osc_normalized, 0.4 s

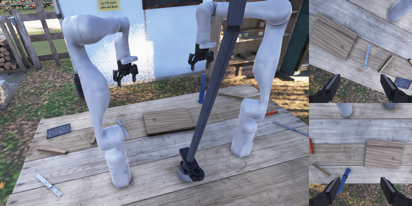R 404 -220 1131, 0 0 -100, 0 100 0, 85. L 419 215 1102, 0 0 -100, -41 91 0, 85. Camera -545 268 1596, 81 -17 -56, -24 -97 -5

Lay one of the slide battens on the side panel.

[0.000, 0.000, 0.000, 0.000, 0.000, 0.000, -1.00, -0.040, 0.310, -0.222, 0.001, -0.001, 0.794, -0.10]
